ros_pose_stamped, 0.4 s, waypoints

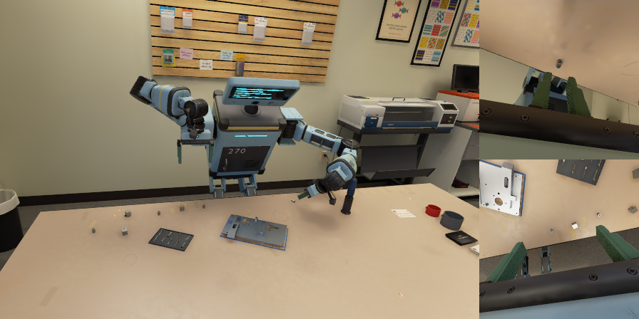R 415 -311 292, 0 0 -100, 0 -100 0, 110. L 379 227 61, -64 -30 -71, 43 -90 0, 24. Base. Camera 1453 -442 731, -88 27 -38, 26 96 7
right_pose: {position: {x: 0.4154, y: -0.3110, z: 0.2915}, orientation: {x: 1.000, y: 0.000, z: 0.001, w: 0.001}}
right_gripper: {position: 0.1100}
left_pose: {position: {x: 0.3786, y: 0.2270, z: 0.0611}, orientation: {x: 0.902, y: 0.204, z: -0.371, w: 0.084}}
left_gripper: {position: 0.0241}
base: {forward: 0.0000, left: 0.0000, turn_left: 0.000}

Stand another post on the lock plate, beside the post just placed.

left_pose: {position: {x: 0.3411, y: 0.2105, z: 0.0169}, orientation: {x: 0.901, y: 0.206, z: -0.371, w: 0.085}}
